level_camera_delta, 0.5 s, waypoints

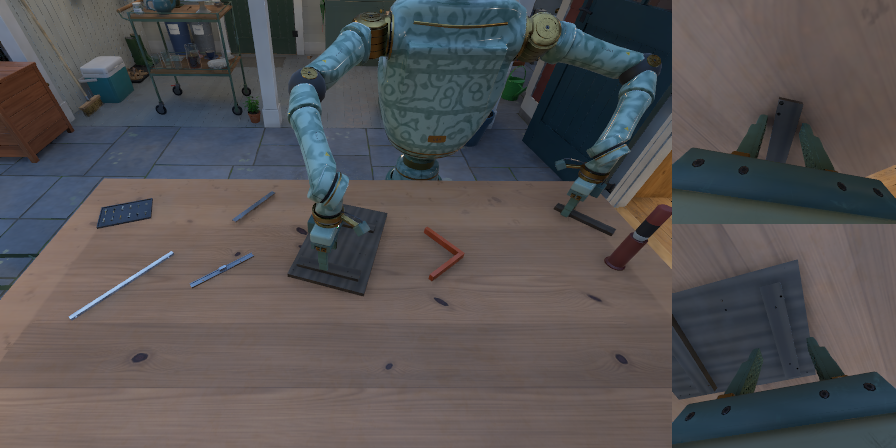R -12 618 534, 0 100 -1, -29 -1 -96, 62. L 742 673 780, 0 100 0, 73 0 68, 45. Base. Camera 690, 1 69 72, 100 -1 0

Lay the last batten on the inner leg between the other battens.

R506498503500503496500 L500500500501500501455 B499499500
